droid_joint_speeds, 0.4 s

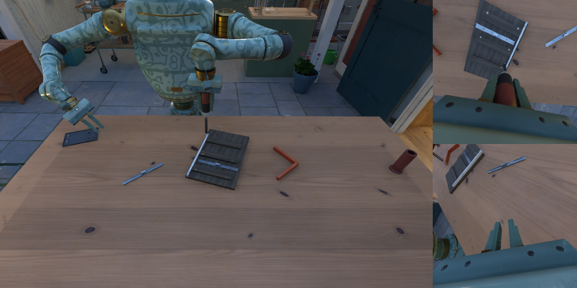R joints 20 75 -33 108 -88 60 -54, 414 -305 102, 19 65 -74, 75 -58 -32, 16. L joints 96 42 -84 113 129 -116 -77, 444 162 238, 1 -1 -100, -12 -99 1, 32. Torso joints 309. Base. Camera 1119 200 690, -72 0 -69, 0 100 1

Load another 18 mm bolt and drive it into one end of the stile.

[0.28, 0.17, -0.22, -0.19, -0.77, 0.56, 0.60, 0.88, -0.35, 0.58, 0.18, 0.11, -0.23, 0.06, -0.76, 0.80, 0.000, 0.000, 0.000, 0.000]
